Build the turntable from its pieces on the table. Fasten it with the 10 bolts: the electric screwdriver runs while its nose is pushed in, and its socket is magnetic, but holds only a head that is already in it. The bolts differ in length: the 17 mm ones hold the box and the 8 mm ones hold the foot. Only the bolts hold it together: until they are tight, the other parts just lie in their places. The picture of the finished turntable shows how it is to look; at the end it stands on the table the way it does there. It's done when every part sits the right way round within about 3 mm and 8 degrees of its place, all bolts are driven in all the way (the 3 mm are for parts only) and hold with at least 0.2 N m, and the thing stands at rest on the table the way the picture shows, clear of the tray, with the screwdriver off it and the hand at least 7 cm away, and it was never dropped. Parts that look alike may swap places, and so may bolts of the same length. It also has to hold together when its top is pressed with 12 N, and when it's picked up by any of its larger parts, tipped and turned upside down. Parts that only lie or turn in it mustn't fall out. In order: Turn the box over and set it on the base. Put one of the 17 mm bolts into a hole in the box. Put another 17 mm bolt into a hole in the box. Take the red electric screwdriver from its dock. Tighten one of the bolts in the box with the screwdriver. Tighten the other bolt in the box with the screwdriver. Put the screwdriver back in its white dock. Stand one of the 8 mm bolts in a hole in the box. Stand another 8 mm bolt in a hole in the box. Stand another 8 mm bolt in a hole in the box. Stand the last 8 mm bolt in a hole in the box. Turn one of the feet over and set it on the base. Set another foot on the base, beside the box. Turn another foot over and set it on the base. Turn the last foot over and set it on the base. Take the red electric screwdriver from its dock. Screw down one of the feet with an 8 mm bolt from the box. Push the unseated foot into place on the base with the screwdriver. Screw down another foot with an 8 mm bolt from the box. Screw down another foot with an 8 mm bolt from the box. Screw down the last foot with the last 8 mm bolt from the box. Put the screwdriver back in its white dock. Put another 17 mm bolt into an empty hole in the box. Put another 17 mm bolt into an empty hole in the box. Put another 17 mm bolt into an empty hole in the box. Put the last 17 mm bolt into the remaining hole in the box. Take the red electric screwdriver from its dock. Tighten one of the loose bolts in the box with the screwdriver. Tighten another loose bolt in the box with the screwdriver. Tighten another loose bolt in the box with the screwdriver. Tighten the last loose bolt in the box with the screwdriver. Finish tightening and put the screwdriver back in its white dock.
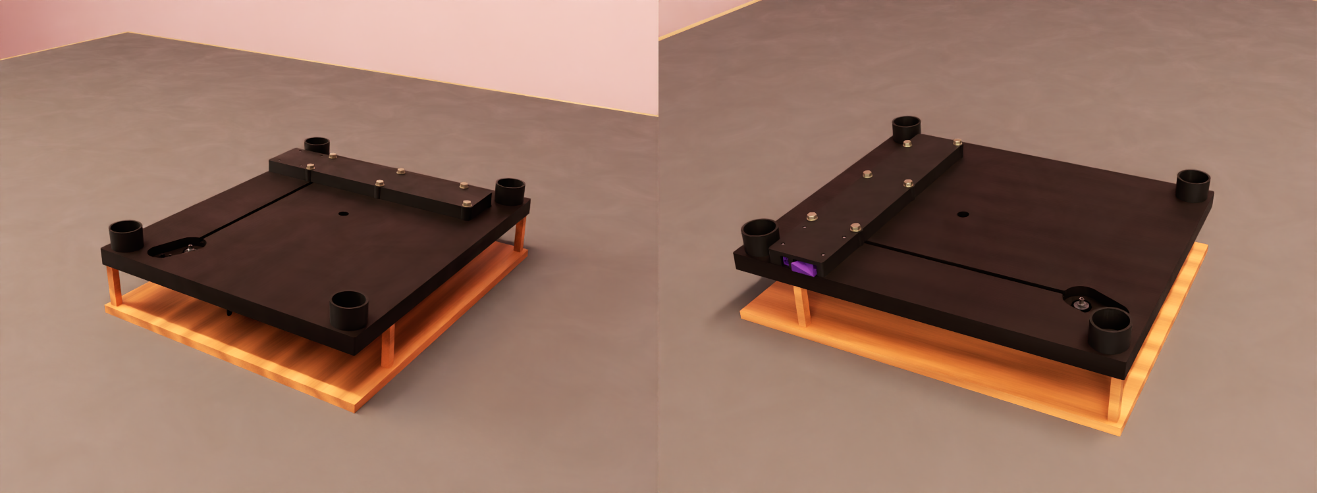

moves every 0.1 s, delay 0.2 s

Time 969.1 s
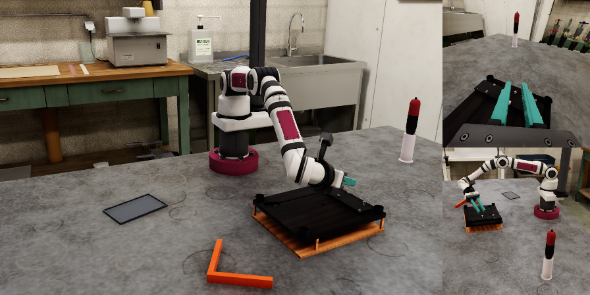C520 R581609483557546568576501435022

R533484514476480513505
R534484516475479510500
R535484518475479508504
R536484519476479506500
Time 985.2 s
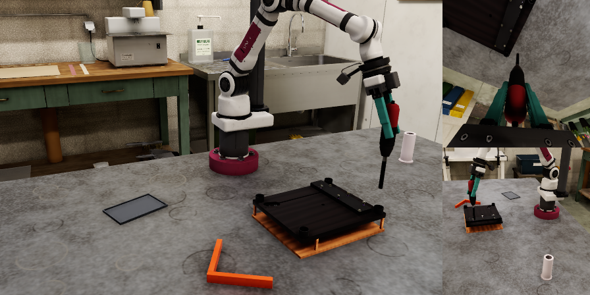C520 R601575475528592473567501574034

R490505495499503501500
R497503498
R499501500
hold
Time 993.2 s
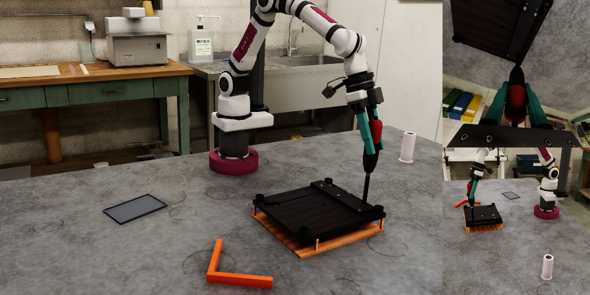C520 R592582470525592471573502568034

hold
hold
hold
hold
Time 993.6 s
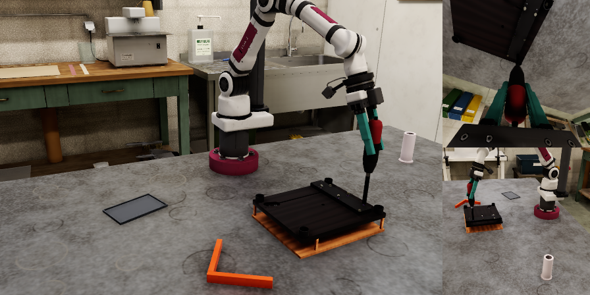C520 R592582470525592471573502568034

hold
hold
R500504500
hold
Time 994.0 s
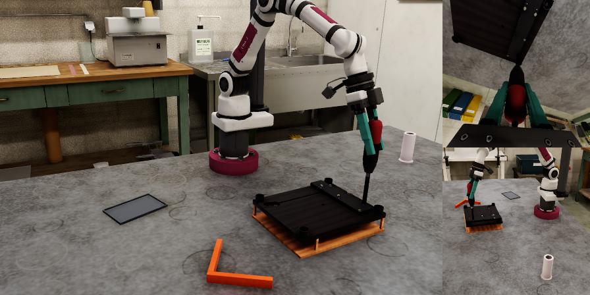C520 R592582470525592471573502568034

hold
hold
hold
hold
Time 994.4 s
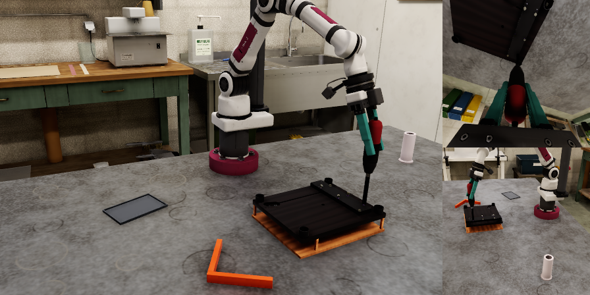C520 R592583470525592471573502568034

hold
R500504500
hold
hold
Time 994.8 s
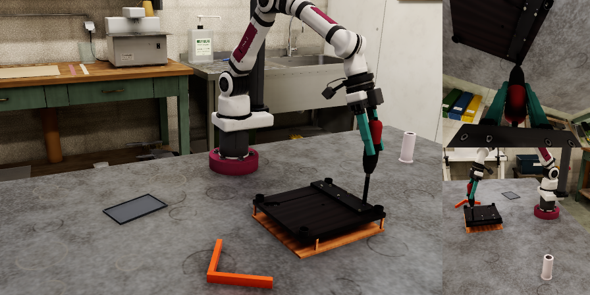C520 R592583470525592471573502568034

hold
hold
hold
hold
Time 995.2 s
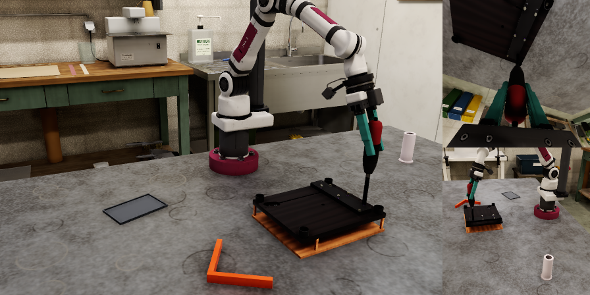C520 R592583470525592471573502568034

R500504500
hold
hold
hold
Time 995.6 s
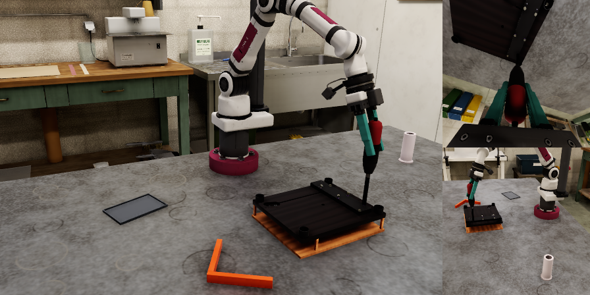C520 R592583470525592471573502568034

hold
hold
hold
R500504500
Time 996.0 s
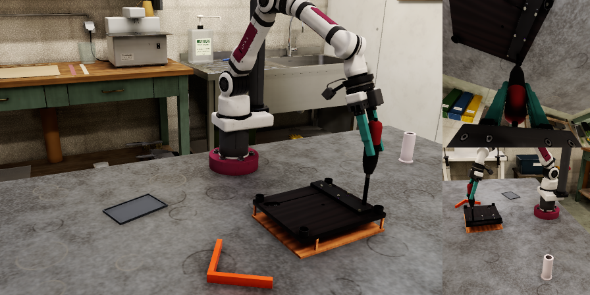C520 R592583470525592471573502568034

hold
hold
hold
hold
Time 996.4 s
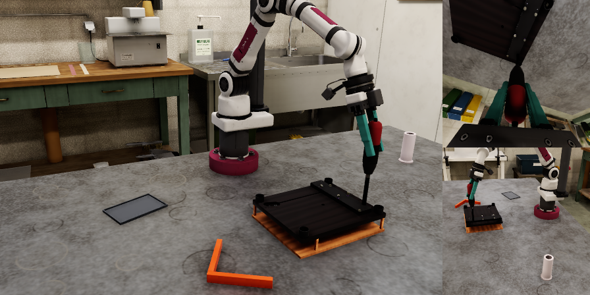C520 R592583470525592471573502568034

hold
hold
hold
hold
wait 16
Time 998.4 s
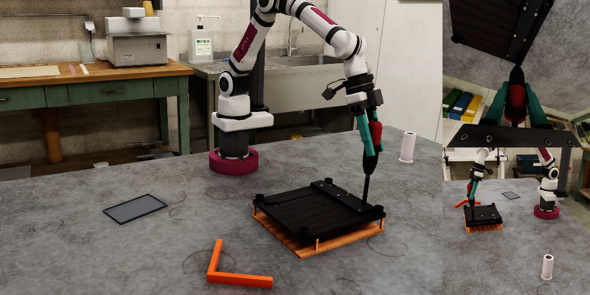C520 R592583470525592471573502568034

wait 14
R500503500500499500500
R500501500500498500500
R500499500500497500500
R500498500
R500498500500499500500
R500497500500499500500
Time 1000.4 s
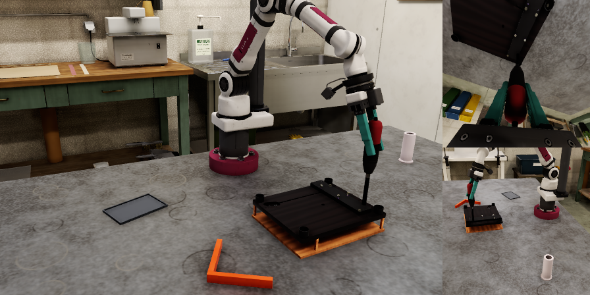C520 R592583470526592472571502570034

R500496500
R500495500
hold
R500498500
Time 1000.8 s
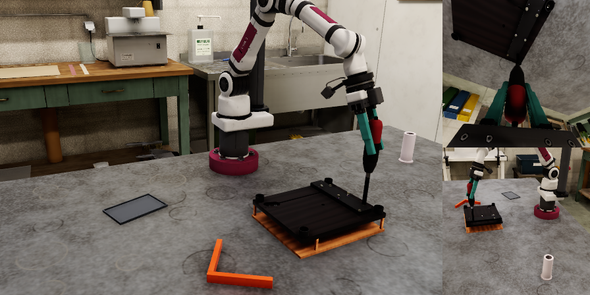C520 R592582470526593472570501571034

hold
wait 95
R500496500
R499492500
R498489504
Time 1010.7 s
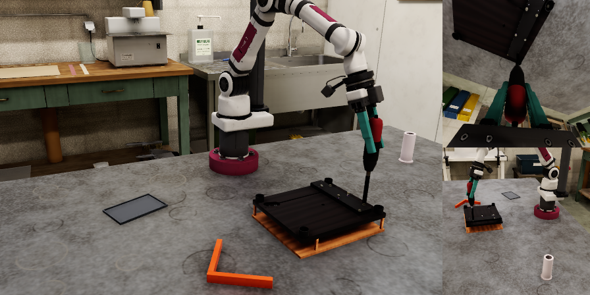C520 R592581470526593472570501571034

R496488509
R492490516
R488493523
R488498524500500500500
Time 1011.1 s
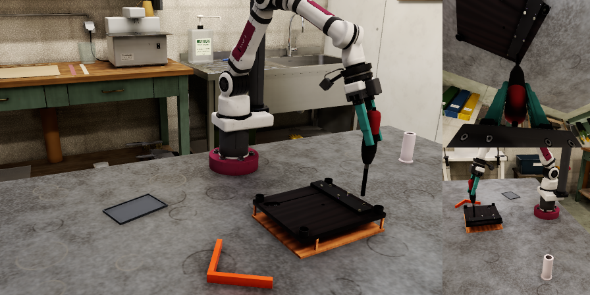C520 R590577472526592472570502571034

R490503521
R493504514
R497504506
R499503501
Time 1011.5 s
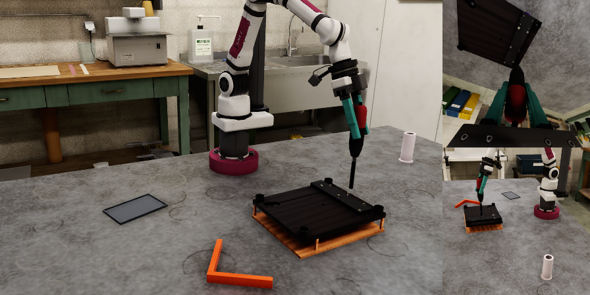C520 R586577482526592471570502571034

hold
hold
hold
hold
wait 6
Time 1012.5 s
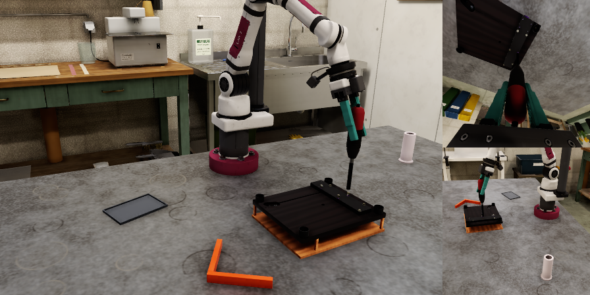C520 R585578482526592472570502571034

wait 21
R500501501
R500504501
R500505501
hold
hold
hold
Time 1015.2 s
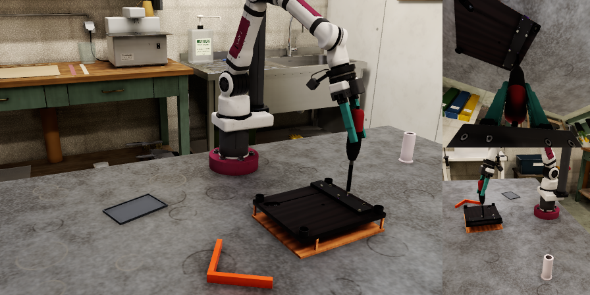C520 R585579482526592472570502571034

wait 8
R500500500
R500501500
R500502500
R499502500
R499502500
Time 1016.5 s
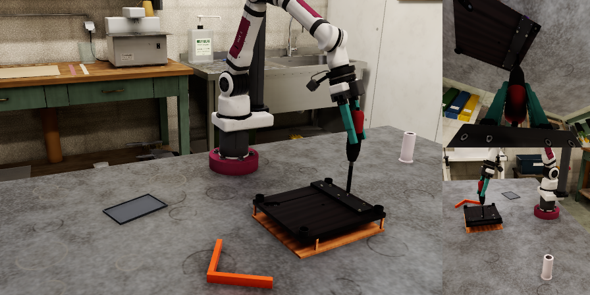C520 R585580483526592472570502571034

R500503500
R500504500
R500504500
R500504500
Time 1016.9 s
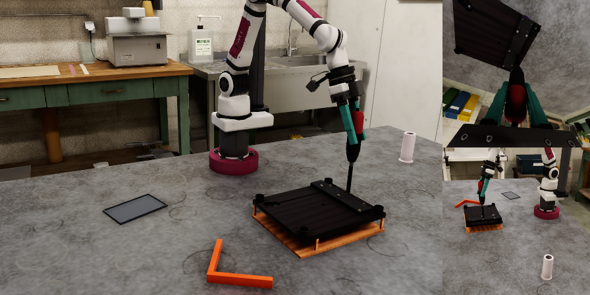C520 R585581482526592472570501571034

R500504501
R500504501
hold
hold
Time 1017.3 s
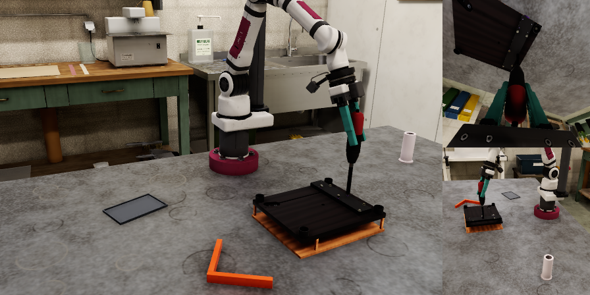C520 R585581482526592472570502571034

R500504500
hold
hold
hold
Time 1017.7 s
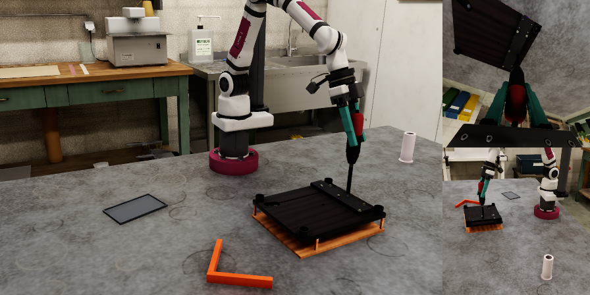C520 R585582482526592472570502571034

hold
hold
hold
hold
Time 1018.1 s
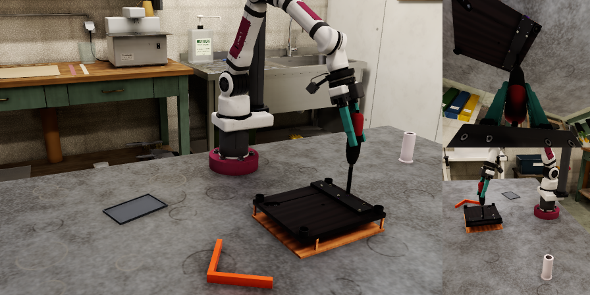C520 R585582482526592472570502571034

R500504500
hold
hold
hold
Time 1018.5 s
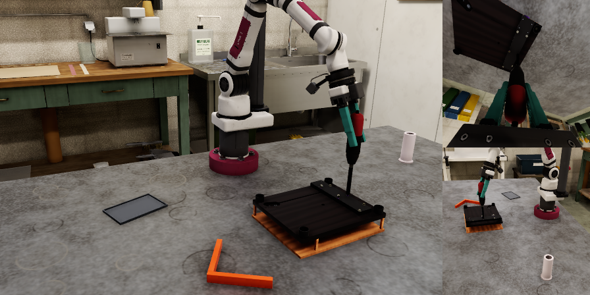C520 R585582482526592472570502571034

hold
hold
hold
hold
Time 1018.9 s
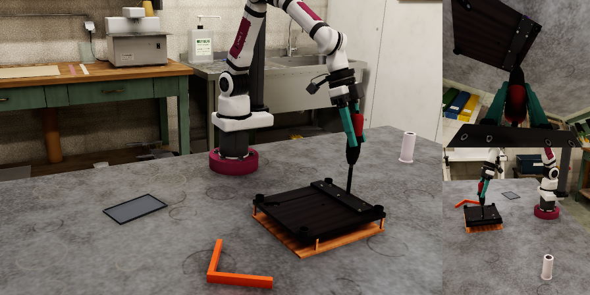C520 R585582482526592472570502571034

hold
R499504501
hold
R500503500
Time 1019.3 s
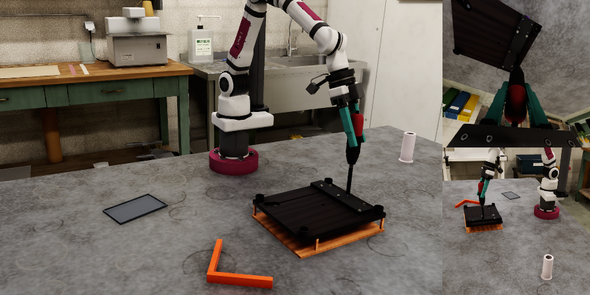C520 R585582482526592472570502571034

hold
hold
R500504501
hold
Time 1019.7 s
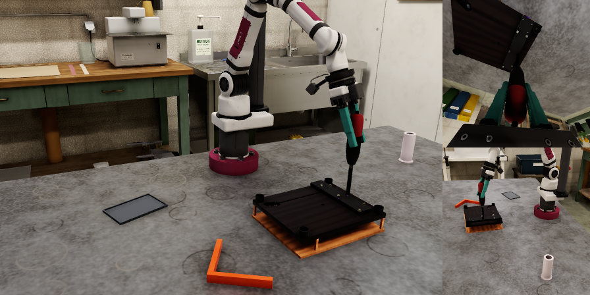C520 R585582482526592472570502571034

hold
hold
hold
hold
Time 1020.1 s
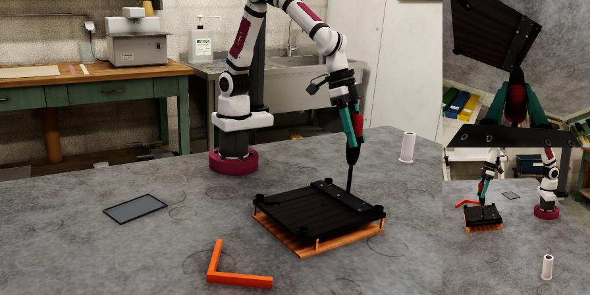C520 R585582483526592472570502571034

hold
hold
R500504500
hold
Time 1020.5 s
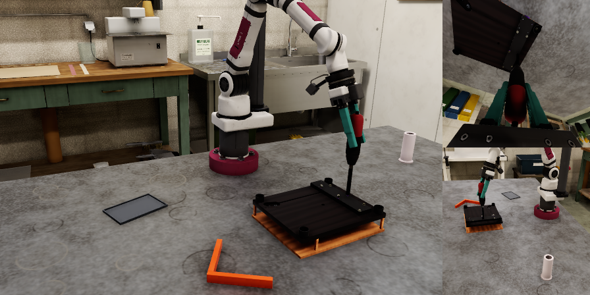C520 R585583483526592472570502571034

hold
hold
hold
hold
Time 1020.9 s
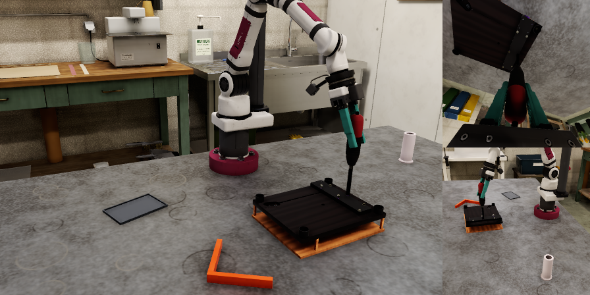C520 R585583482526592472570502571034

hold
R500504500
hold
hold
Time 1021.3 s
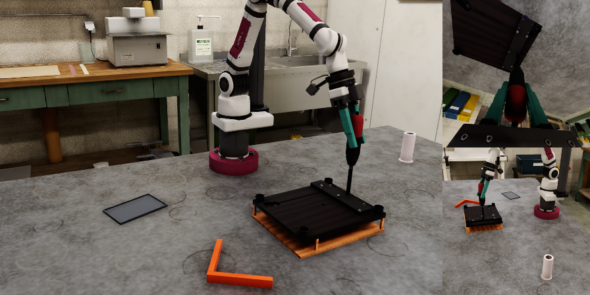C520 R585583482526592472570502571034

hold
hold
hold
hold
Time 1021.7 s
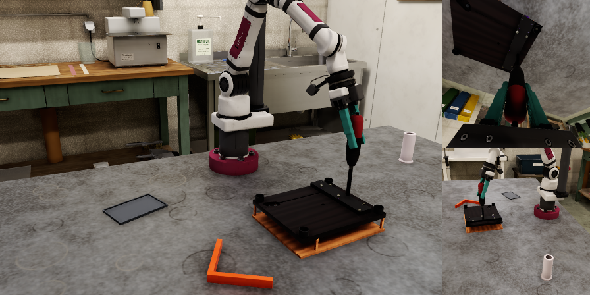C520 R585583482526592472570502571034

R499504500
hold
R500503500
hold
